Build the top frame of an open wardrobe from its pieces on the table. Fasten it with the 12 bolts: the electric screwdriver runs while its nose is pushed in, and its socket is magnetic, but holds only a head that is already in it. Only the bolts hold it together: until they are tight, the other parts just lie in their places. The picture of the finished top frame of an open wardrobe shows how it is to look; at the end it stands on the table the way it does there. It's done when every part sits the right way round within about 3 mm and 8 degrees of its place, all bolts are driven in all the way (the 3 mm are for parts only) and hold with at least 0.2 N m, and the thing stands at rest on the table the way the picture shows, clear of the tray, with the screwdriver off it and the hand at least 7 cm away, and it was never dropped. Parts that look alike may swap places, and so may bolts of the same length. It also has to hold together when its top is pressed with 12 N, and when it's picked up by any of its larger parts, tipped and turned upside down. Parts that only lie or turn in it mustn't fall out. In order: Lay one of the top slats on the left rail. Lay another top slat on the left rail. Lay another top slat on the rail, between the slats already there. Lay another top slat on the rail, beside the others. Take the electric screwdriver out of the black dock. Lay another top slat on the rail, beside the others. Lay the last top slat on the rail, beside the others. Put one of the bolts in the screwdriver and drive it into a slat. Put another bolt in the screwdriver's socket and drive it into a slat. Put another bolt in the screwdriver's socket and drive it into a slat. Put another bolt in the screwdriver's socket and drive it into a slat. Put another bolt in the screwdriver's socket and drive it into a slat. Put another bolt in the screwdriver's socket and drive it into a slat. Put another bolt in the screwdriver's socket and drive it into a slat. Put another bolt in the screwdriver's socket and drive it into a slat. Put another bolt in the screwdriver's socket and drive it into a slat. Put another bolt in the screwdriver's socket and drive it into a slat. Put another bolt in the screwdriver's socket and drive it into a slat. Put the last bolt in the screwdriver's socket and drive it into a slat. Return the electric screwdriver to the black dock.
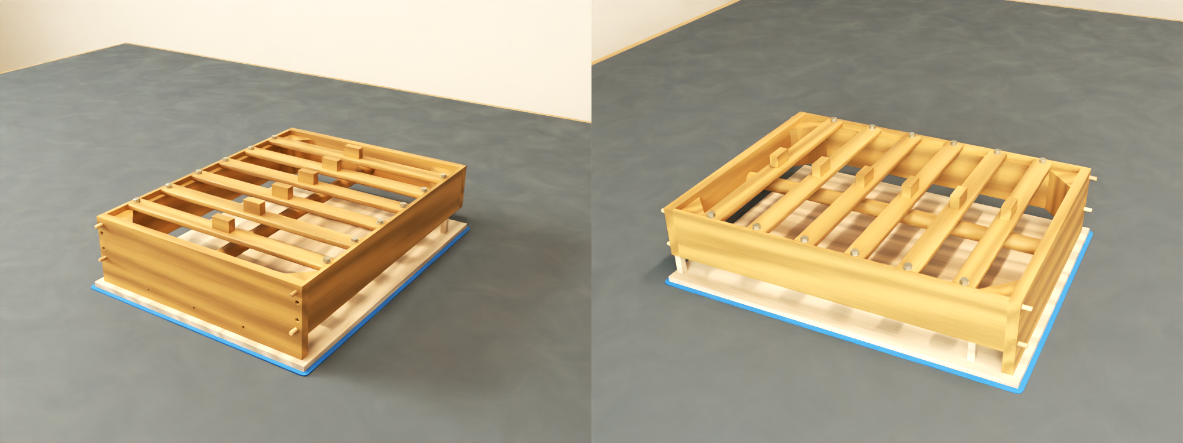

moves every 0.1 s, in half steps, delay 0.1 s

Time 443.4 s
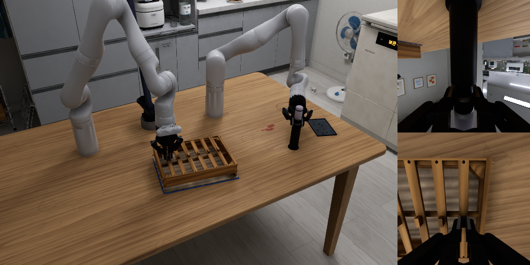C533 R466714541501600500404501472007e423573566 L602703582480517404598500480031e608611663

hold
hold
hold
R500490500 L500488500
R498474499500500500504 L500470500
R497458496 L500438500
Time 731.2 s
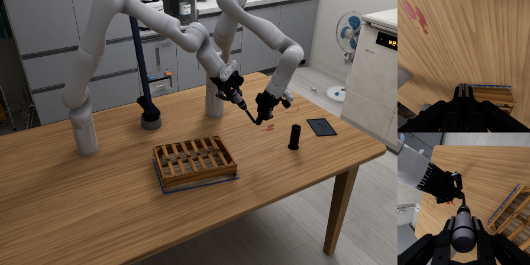C533 R535665572552583521443552436031e422572575 L560699581469595510516515402002e530576604

R502500501520532509500
R502500501518532508500
R502500501518532508500
R501500503518534508500
R500502500515526506500
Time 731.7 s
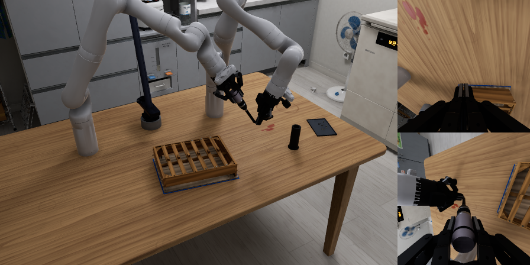C533 R535665572552583520423555469031e423572578 L560699581469595510516515402002e530576604

R500502500508512502500
hold
hold
R502500501
L500498500
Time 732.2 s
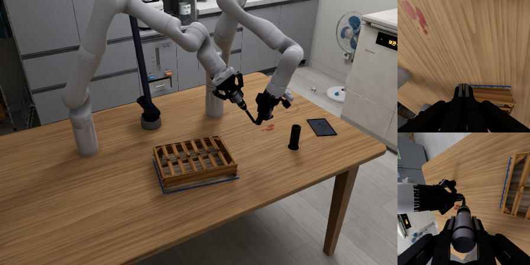C533 R535665572552583520421555475031e423572579 L560699581469595510516515402002e530576604

hold
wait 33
L500500500500500500508
hold
hold
hold
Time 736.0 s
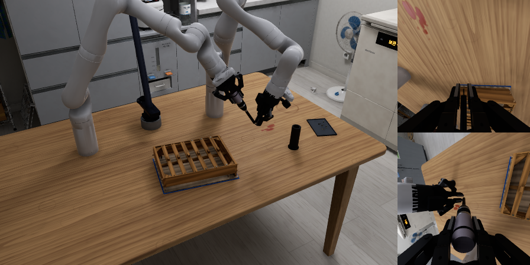C533 R535665572552583520420555475031e424572579 L560699581469595510516515402014e530576604

R495490497 L504494500
R487480495 L511482501
R470476492 L529478509498502499500
R452480492497498501500 L552484526498508499500
R440490492495494502500 L572496540498520499500
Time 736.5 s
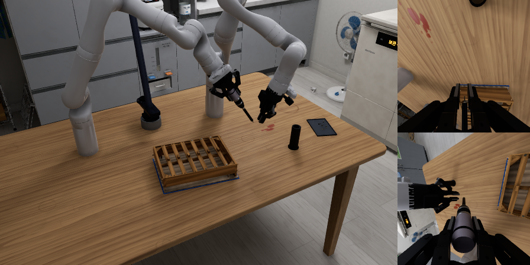C533 R529662571552583520421555475031e418569579 L566695583470595510513514402014e532576605

R439492494492488502500e459482507 L583506548497532498500
R441494495488484505500 L584516554495542497500e556506511
R444496498484478507500 L588522556493552496500e568500531
R448496499481472510500 L585524557493558496500e573498545
R452496501477466512500 L585522557495558497500e572498552
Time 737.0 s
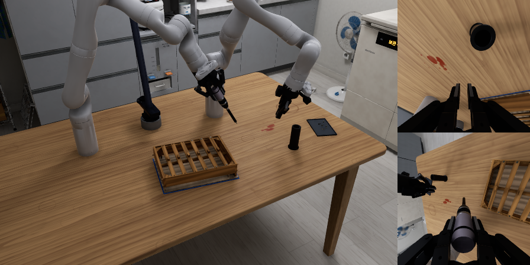C533 R514660569544588517424547455031e408565580 L589699597477596516473509404014e549577611

R457496503474460513500 L584522554497558498500e573500554
R460494505474456513500 L584524554497560498500e573506554
R463498505475454516500 L584524554498558499494e568508554
R468498505477454517500 L581520552500556500500e565512552
R469500506480454519500 L578522548502554501500
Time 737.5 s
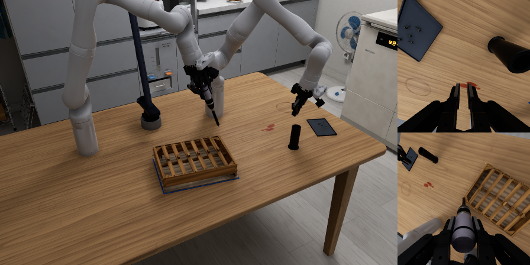C533 R503660570527596510445524420031e408565582 L611705611488596523427507432014e568579625

R468502505483454518500 L578520548502552501500
R466504504484454516500 L579522551503552502500
R463506505487458516500 L581520552505554503500
R460506503490462515500 L579522551507556504500
R456508501492468514500 L579524551507556504500e544524524
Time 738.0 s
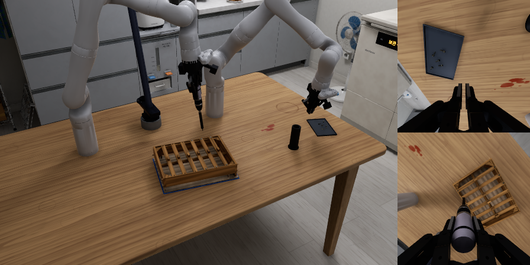C533 R493661571509599504479506402031e410566582 L632711625498595530403506476006e580585630

R453512499493474512500 L578530553509554505500
R449518497495480509500 L572538552509550505500
R448524499496484507500 L565544543509546505500
R456528496499490506500 L549544532507534504500
R470530497501494503500 L530542519505522503500
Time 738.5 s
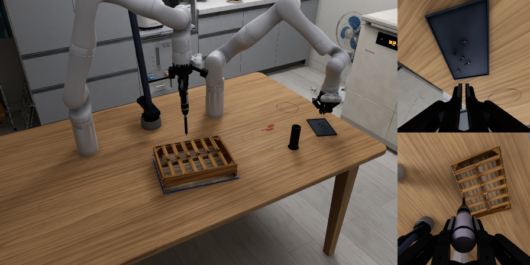C533 R481666571501600501496501400031e406564582 L650721637507593536402500519006e591594634

R483528497 L516534509502512501500
R493520501 L506526506
R499514502 L503518499
R500512500499500502500 L499514497
hold
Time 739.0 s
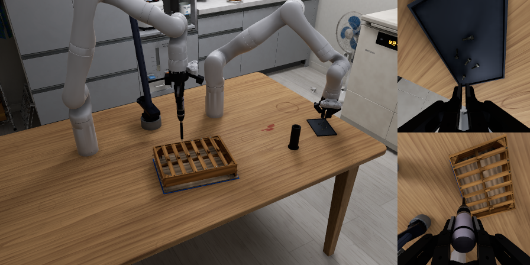C533 R478672571500600501497501400031e406564582 L652728638508593536403500524006e595598633

L500502500
hold
hold
hold
hold
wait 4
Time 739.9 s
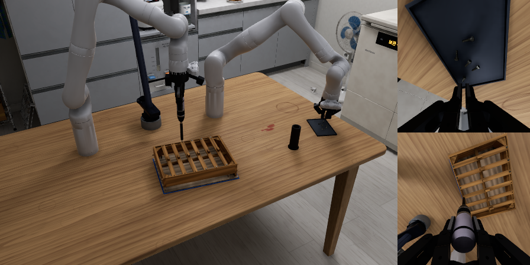C533 R478672571500600501497501400031e406564582 L652728638509593536403500524006e595598633

hold
hold
hold
hold
hold
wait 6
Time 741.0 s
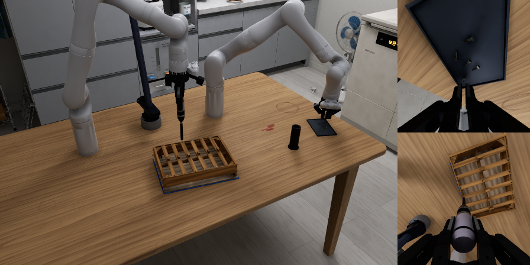C533 R478673571500600501497501400031e406564582 L652728638509593536403500524006e595598633

hold
hold
hold
hold
hold
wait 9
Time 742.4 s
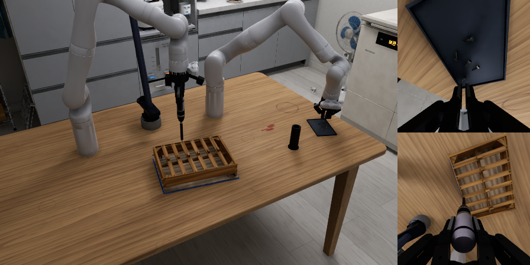C533 R478673571500600501497501400031e406564582 L652728638509593536403500524006e595598633

hold
hold
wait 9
L500502500
R502500501 L500508500
R502502501 L500514500
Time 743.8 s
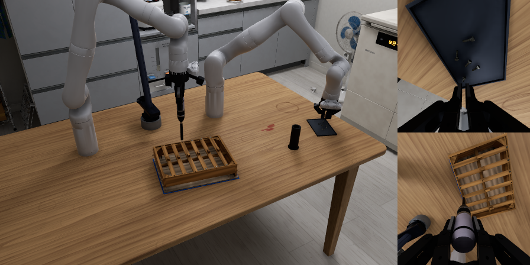C533 R479673571500600501497501400031e406564582 L652729638509593536403500524006e595599633

L499512502
R500502500 L500506500
R500504500 L500504500
L498504499
L497504501
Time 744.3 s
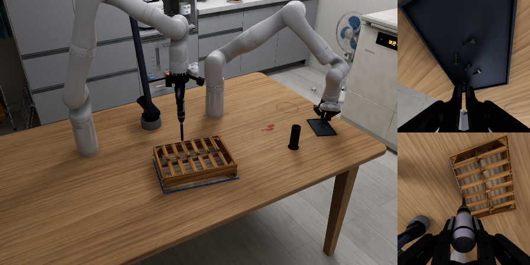C533 R479674571500600501497501400031e407565582 L652731638509593536403500524006e596600633

hold
hold
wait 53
R500500500 L499504502500500500495
R500502500
R501504503
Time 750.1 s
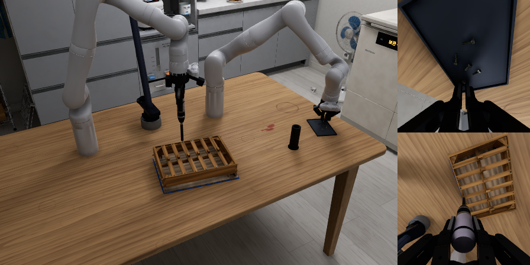C533 R479674571500600501497501400031e407565582 L652731638509593536403500524002e595599633

R501504503
R500504500 L500504500
R500504500
hold
R500500500
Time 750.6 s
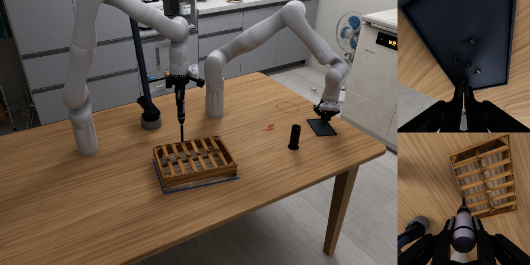C533 R479675571500600501497501400031e407565582 L652731638509593536403500524002e595599633

hold
hold
hold
hold
hold
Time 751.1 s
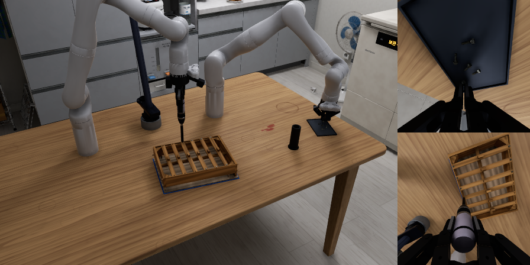C533 R479675571500600501497501400031e407565582 L652731638509593536403500524002e595600632

hold
hold
hold
hold
hold
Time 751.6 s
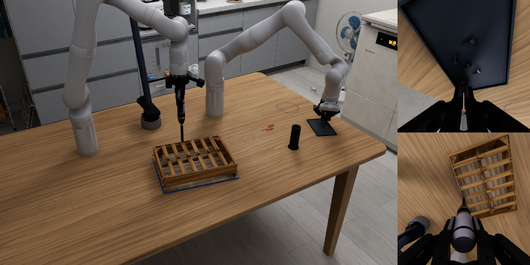C533 R479675571500600501497501400031e407565582 L652731638509593536403500524002e595600632

hold
hold
hold
hold
hold
